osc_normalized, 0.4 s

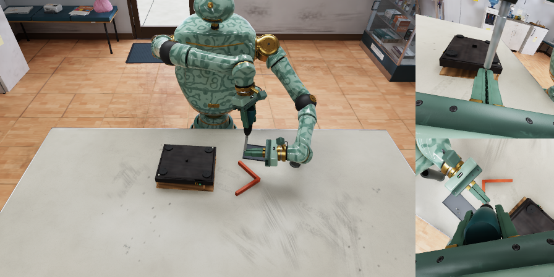R 538 139 290, 16 19 -97, 77 -64 0, 37. L 537 146 127, -16 -97 -16, -99 16 0, 2. Base. Camera 1397 13 991, -73 -3 -68, -3 100 0

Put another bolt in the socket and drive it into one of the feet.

[0.000, -0.001, -0.037, 0.000, 0.000, 0.000, 0.50, -0.001, -0.004, 0.001, -0.062, 0.010, 0.001, 1.00, 0.000, 0.000, 0.000]
